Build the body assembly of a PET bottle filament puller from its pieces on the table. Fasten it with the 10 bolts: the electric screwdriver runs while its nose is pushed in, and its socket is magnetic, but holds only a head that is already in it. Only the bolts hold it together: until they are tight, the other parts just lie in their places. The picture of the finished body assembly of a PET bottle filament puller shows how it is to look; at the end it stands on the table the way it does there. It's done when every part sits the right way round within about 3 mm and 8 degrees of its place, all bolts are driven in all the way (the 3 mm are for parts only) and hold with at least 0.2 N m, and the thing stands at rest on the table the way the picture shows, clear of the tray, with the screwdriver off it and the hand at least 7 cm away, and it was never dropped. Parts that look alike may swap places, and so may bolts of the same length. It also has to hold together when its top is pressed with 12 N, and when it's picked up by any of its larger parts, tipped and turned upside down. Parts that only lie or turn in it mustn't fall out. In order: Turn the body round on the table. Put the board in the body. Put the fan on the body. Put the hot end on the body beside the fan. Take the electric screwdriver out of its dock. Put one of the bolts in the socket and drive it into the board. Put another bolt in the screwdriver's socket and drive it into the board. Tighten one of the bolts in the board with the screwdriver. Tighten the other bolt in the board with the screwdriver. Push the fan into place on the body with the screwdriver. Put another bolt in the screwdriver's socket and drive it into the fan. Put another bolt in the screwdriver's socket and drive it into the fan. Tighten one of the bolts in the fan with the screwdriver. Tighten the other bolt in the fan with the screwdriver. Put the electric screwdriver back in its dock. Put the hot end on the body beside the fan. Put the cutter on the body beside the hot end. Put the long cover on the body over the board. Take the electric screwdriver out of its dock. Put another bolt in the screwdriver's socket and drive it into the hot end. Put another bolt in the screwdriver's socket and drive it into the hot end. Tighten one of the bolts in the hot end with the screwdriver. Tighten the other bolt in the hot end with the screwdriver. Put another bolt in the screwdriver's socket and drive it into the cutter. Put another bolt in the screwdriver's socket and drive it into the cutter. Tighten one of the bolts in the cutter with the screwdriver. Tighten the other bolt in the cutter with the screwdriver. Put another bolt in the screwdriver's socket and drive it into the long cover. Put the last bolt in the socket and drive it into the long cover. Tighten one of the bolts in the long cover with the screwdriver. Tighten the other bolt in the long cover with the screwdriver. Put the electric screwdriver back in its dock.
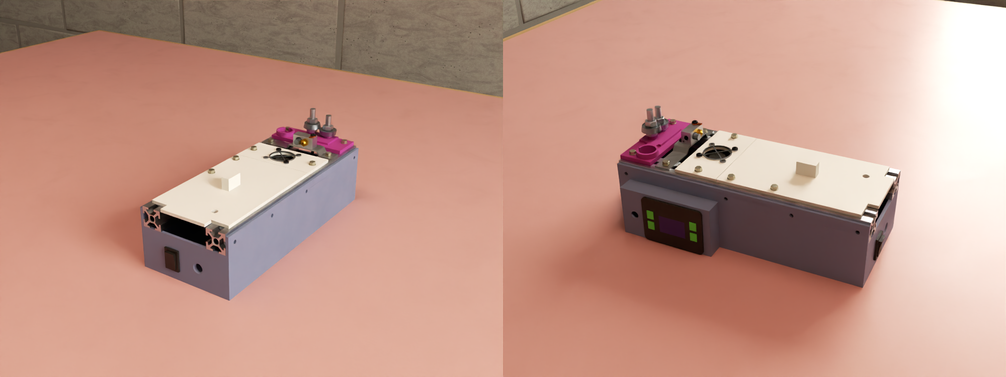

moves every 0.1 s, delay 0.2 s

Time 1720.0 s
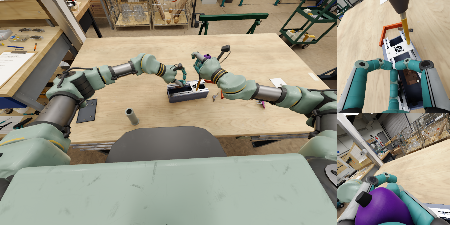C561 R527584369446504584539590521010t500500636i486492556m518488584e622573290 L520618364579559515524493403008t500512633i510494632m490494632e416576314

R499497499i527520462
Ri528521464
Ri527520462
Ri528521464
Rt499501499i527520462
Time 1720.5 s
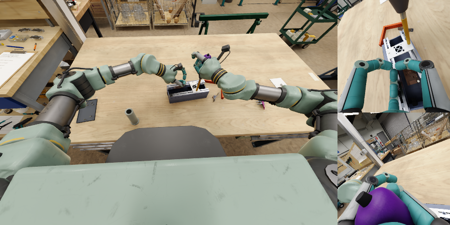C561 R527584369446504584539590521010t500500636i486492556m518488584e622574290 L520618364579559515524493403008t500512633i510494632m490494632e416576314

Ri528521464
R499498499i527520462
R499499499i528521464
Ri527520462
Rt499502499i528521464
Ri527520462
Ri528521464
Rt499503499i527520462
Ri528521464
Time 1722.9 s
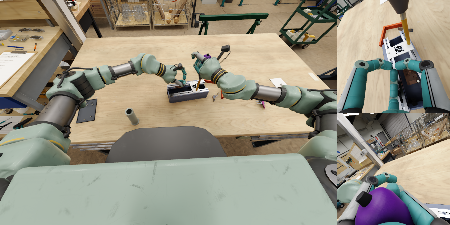C561 R527584369446504584539590521010t500500636i486492556m518488584e622574290 L520618364579559515524493403008t500512633i510494632m490494632e416576314

Ri528521464
Ri527520462
Ri528521464
Ri526520462
Ri528521464
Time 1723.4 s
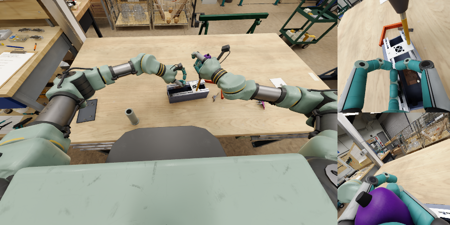C561 R527584369446504584539590521010t500500636i486492556m518488584e622574290 L520618364579559515524493403008t500512633i510494632m490494632e416576314

Ri527520462
Ri528521464
Ri526520462
Ri528521464
Ri527520462
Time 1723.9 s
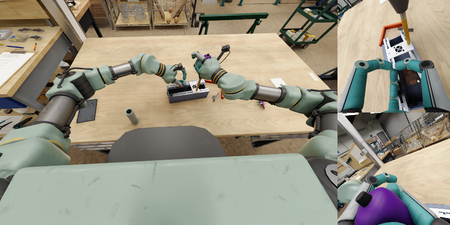C561 R527584369446504584539590521010t500500636i486492556m518488584e622574291 L520618364579559515524493403008t500512633i510494632m490494632e416576314

Ri528521464
Ri526520462
Ri528521464
Ri527520462
Ri528521464
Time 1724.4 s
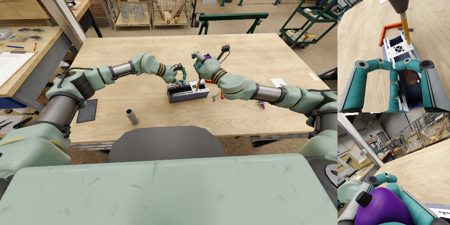C561 R527584369446504584539590521010t500500636i486492556m518488584e622574291 L520618364579559515524493403008t500512633i510494632m490494632e416576314

Ri527520462
R499498498i528521464
R499497498i526520462
R499496499i528521464
Ri527520462
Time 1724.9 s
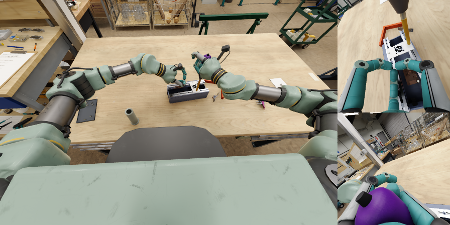C561 R527584369446504584539590521010t500500636i486492556m518488584e622574290 L520618364579559515524493403008t500512633i510494632m490494632e416576314

Ri528521464
Ri526520462
R498498499i528521464
R499499499i526520462
R499500499i528521464
Ri526520462
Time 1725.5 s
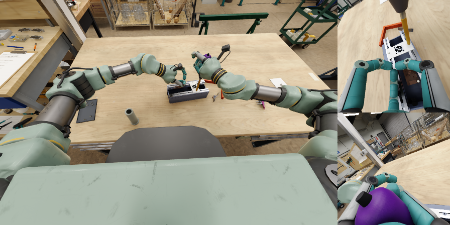C561 R527583369446504584539590521010t500500636i486492556m518488584e622574290 L520618364579559515524493403008t500512633i510494632m490494632e416576314

R499499499i528521464
Ri526520462
Ri528521464
Ri526520462
Ri528521464
Ri526520462
Ri528521464
Ri526520462
Ri528521464
Ri526520462
Ri528521464
Ri526520462
Ri528521464
Ri526520462
Ri528521464
Ri526520462
Ri528521464
Ri526521462
Ri528521464
Ri526521462
R499499498t499502500i528521464
Ri526520462
Ri528521464
R499499499500500500500i526520462
Ri528521464
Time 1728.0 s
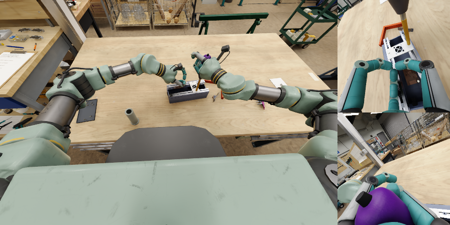C561 R527584369446504584539590521010t500499637i486492556m518488584e622574291 L520618364579559515524493403008t500512633i510494632m490494632e416576314

Rt499503498i526520462
Ri528521464
Ri526520462
Ri528521464
Ri526520462
Ri528521464
Ri526520462
Ri528521464
Ri526520462
Ri528521464
Ri526520462
Ri528521464
Ri526520462
Ri528521464
Ri526520462
Ri528521464
Ri526520462
Ri528521464
Ri527520462
Ri528521464
Ri527520462
Ri528521464
Ri527520462
Ri528521464
Ri527520462
Ri528521464
Ri527520462
Ri528521464
Ri527520462
Ri528521464
Ri527520462
Ri528521464
Ri527520462
Ri528521464
R499499499i527520462
R498500500i528521464
Ri527520462
R498501500i528521464
R498501500i527520462
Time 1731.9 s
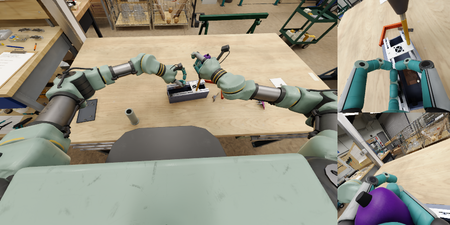C561 R527584369446504584539590521010t500500636i486492556m518488584e622574291 L520618364579559515524493403008t500512633i510494632m490494632e416576314

R498502499t499502498i528521464
Ri527520462
R499501499i528521464
Ri526520462
R499500499i528521464
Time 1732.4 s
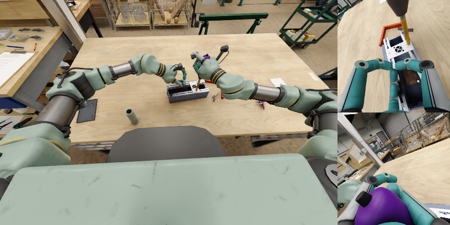C561 R526585370446505584540590520010t500500636i486492556m518488584e622574291 L520618364579559516524493403008t500512633i510494632m490494632e416576314

R499499499i527520462
R499498499i528521464
R499498498i527520462
R499497498t499502500i528521464
Ri527520462
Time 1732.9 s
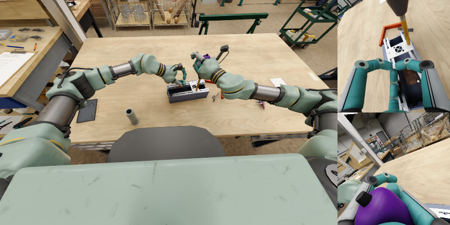C561 R526585370446505584539590520010t500500635i486492556m518488584e622574291 L520618364579559515524493403008t500512633i510494632m490494632e416576314

Ri528521464
Ri527520462
Ri528521464
Ri527520462
Ri528521464
Ri527520462
Ri528521464
Rt499503499i526520462
Ri528521464
Ri526520462
Ri528521464
Ri526520462
Rt499503498i528521464
Ri527520462
Ri528521464
Ri526520462
Ri528521464
Ri526520462
Ri528521464
Ri526520462
Ri528521464
Ri526520462
Rt499502499i528521464
Ri526520462
Ri528521464
Ri526520462
Ri528521464
Ri526520462
Ri528521464
Ri526520462
Rt499501500i528521464
Ri526520462
Ri528521464
Ri526520462
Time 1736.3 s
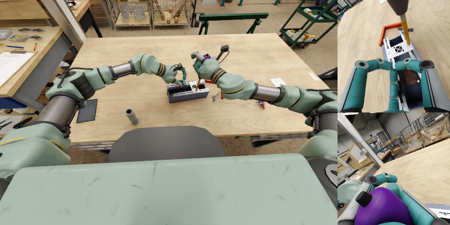C561 R526584369446504584539590521010t500499636i486492556m518488584e622574291 L520618364579559515524493403008t500512633i510494632m490494632e416576314

Ri528521464
Ri526520462
Ri528521464
Rt499503499i526520462
Ri528521464
Ri526520462
Ri528521464
Ri526520462
Ri528521464
R500493498t499503498i526520462
R500485497i528521464
R500483497i526520462
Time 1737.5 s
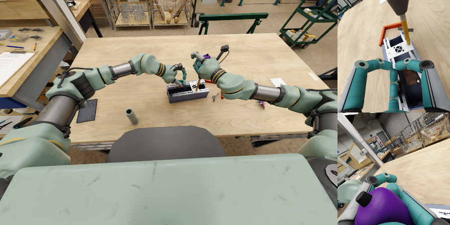C561 R526584369446504584539590521010t500499637i486492556m518488584e622574291 L520618364579559515524493403008t500512633i510494632m490494632e416576314

R500488497i528521464
Ri526520462
Ri528521464
Ri526520462
Ri528521464
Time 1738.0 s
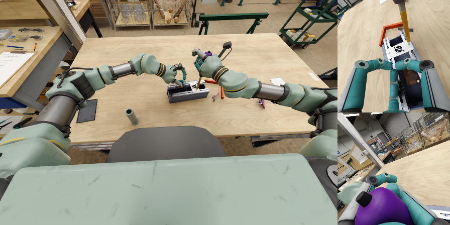C561 R527580369446503584539590521009t500500636i486492556m518488584e623572291 L520618364579559515524493403008t500512633i510494632m490494632e416576314

Ri526520462
Rt499502499i528521464
Ri526520462
Ri528521464
Ri526521462
Ri528521464
Ri526521462
Ri528521464
Ri526521462
Ri528521464
Rt499501499i526520462
R499498499i528521464
Ri526520462
Ri528521464
Ri526520462
Ri528521464
Ri526521462
Rt499502500i528521464
Ri526521462
Ri528521464
Rt499503499i526520462
Ri528521464
Ri526520462
Ri528521464
Ri526520462
Rt499503498i528521464
Ri526520462
Ri528521464
Ri526520462
Ri528521464
Ri526520462
Ri528521464
Ri526520462
Ri528521464
Ri526520462
Ri528521464
Ri526520462
Rt499502499i528521464
Ri526520462
Ri528521464
Ri526520462
Ri528521464
Ri526521462
Ri528521464
Rt499501500i526521462
Ri528521464
Ri526520462
Ri528521464
Ri526520462
Ri528521464
Ri526520462
Rt499502499i528521464
Ri526520462
Rt499503499i528521464
Ri526520462
Ri528521464
Ri526520462
Rt499502498i528521464
Ri526520462
Ri528521464
Ri526520462
Ri528521464
R499498501i526520462
R496498510i528521464
R494499522i526520462
R492499534i528521464
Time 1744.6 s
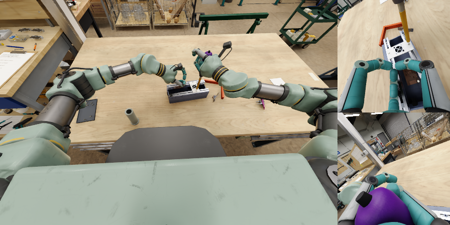C561 R527580369446503584538590521010t500500636i486492556m518488584e623572291 L520618364579559515524493403008t500512633i510494632m490494632e416576314

R492500538499500499500i526520462
R493500533i528521464
R495501524i526520462
R497501512t499502500i528521464
Ri526520462
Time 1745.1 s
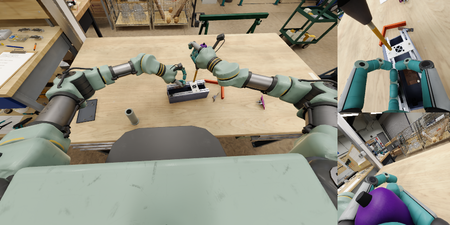C561 R524581384446504584539590521010t500500636i486492556m518488584e616572298 L520618364579559515524493403008t500512633i510494632m490494632e416576314

Ri528521464
Ri526521462
Ri528521464
Ri526521462
Ri528521464
R499498499i526520462
Rt499503498i528521464
Ri526520462
Ri528521464
Ri526520462
Ri528521464
Ri526520462
Ri528521464
Ri526520462
Ri528521464
Ri526520462
Ri528521464
Ri526520462
Ri528521464
Ri526520462
Ri528521464
Ri526520462
Rt499502499i528521464
Ri526520462
Ri528521464
Ri526520462
Ri528521464
Ri526520462
Ri528521464
Rt499502500i526521462
Ri528521464
Ri526521462
Ri528521464
Ri526520462
Ri528521464
Ri526520462
Rt499503498i528521464
Ri526520462
Ri528521464
Ri526520462
R499500498i528521464
R498503498i526520462
R498503498i528521464
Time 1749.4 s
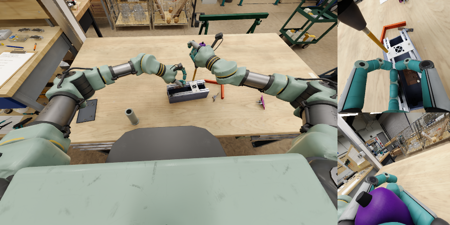C561 R523582386446504584539590521010t500500636i486492556m518488584e615573299 L520618364579559515524493403008t500512633i510494632m490494632e416576314

R499502498i526520462
R499501498i528521464
R499501498i526520462
Ri528521464
R499500499i526520462
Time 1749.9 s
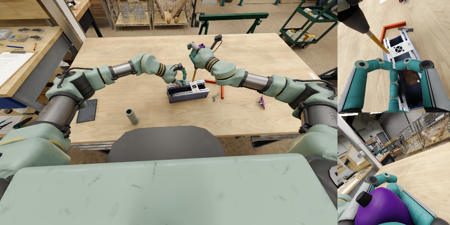C561 R523584386446504584539590521010t500500636i486492556m518488584e614574299 L520618364579559515524493403008t500512633i510494632m490494632e416576314

R499500500i528521464
R498501500i526521462
R498501500i528521464
R498502500i526521462
Ri528521464
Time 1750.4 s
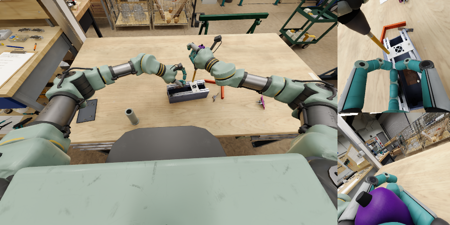C561 R523584386446504584539590521010t500500636i486492556m518488584e614574299 L520618364579559515524493403008t500512633i510494632m490494632e416576314

R498502499i526520462
R498502499i528521464
Ri526520462
R499502499i528521464
R499502499i526520462
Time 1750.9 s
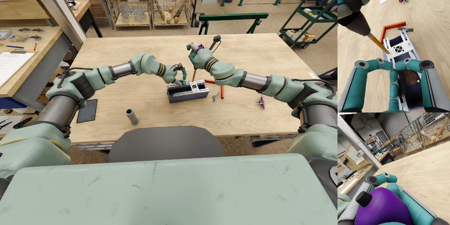C561 R523585387446505584540590520010t500500636i486492556m518488584e614574300 L520618364579559515524493403008t500512633i510494632m490494632e416576314

Ri528521464
R499503498i526520462
Ri528521464
Ri526520462
Ri528521464
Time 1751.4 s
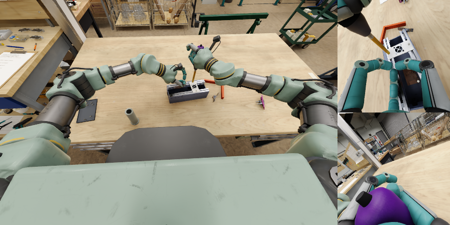C561 R523585387446505584540589520010t500500636i486492556m518488584e614574300 L520618364579559515524493403008t500512633i510494632m490494632e416576314

Ri526520462
R499501499i528521464
Rt499502499i526520462
R499502499i528521464
Ri526520462
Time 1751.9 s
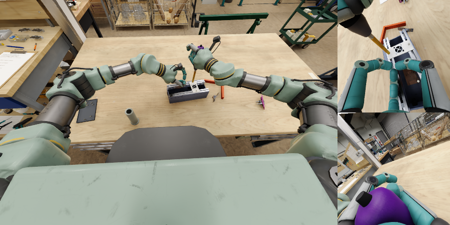C561 R523586387446505584540589520010t500500636i486492556m518488584e614574300 L520618364579559515524493403008t500512633i510494632m490494632e416576314

Ri528521464
Ri526520462
Ri528521464
Ri526520462
Ri528521464
